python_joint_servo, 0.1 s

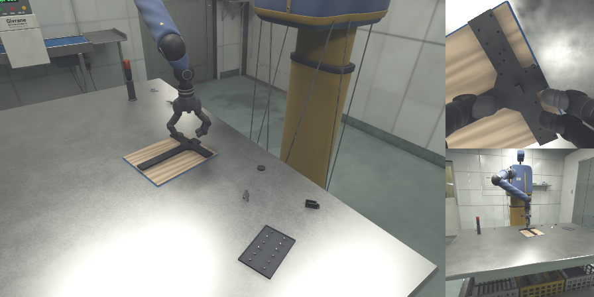R joints 76 21 -120 103 -57 -20 10, 581 -27 57, -1 4 -100, -93 36 2, 49, tips 0 -37 159, 15 34 160, -15 35 160. Torso joints 934. Base. Camera 1064 914 669, -48 -69 -54, -83 56 0
arm.servo_j([1.328, 0.372, -2.089, 1.803, -0.986, -0.348, 0.174])
arm.gripper.move(0.049)
arm.move_thumb(0.000, -0.037, 0.159)
arm.move_index(0.015, 0.034, 0.160)
arm.move_middle(-0.015, 0.035, 0.160)
torso.move(0.934)
base.move(0.000, 0.000, 0.000)

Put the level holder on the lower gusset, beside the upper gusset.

arm.servo_j([1.333, 0.372, -2.085, 1.810, -0.995, -0.343, 0.181])
arm.move_thumb(0.000, -0.036, 0.158)
arm.move_index(0.015, 0.035, 0.160)
